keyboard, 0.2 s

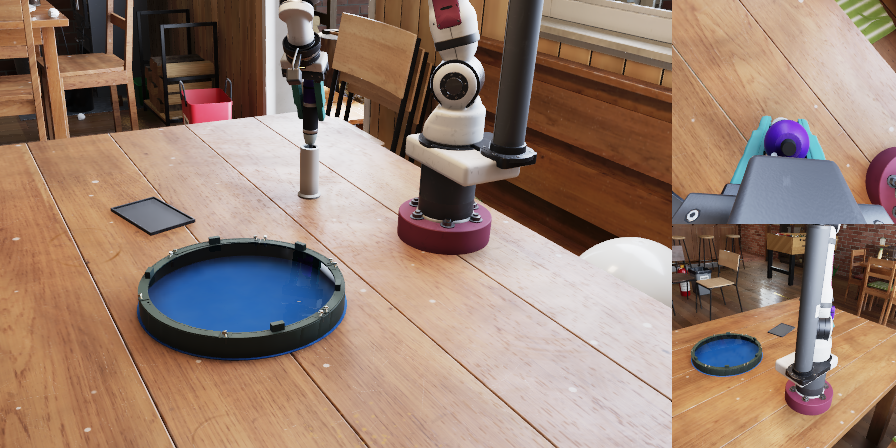R -37 412 1453, 11 91 41, 97 0 -26, 30. Camera 585, 1 41 91, 100 -3 0

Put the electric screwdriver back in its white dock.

> f5 x30
